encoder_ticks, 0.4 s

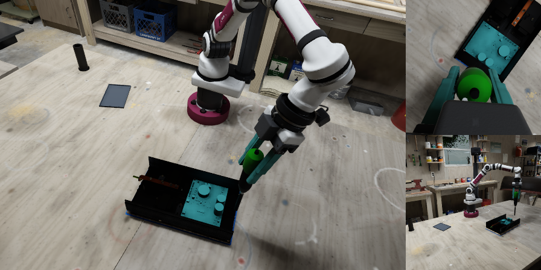R joints -37 34 69 -46 93 67, 422 221 1016, 18 -25 -95, -81 -59 0, 37. Camera 760 214 1432, -67 -20 -72, -36 93 8
1632,2435,2834,1523,3107,2807,37

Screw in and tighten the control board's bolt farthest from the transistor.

1662,2521,2742,1489,3124,2771,20
